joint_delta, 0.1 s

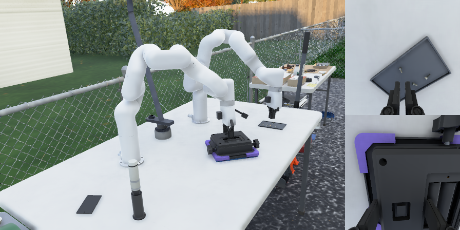R joints 29 21 22 117 -18 45 17, 404 53 84, 7 -6 -100, 71 -70 9, 70. L joints 9 16 -29 127 15 43 22, 492 471 67, -5 -7 -100, 80 -60 0, 8. Camera 1039 -1213 677, -59 74 -32, 80 60 -7

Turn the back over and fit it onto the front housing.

R504501498498495504505514 L500500500500500500500501
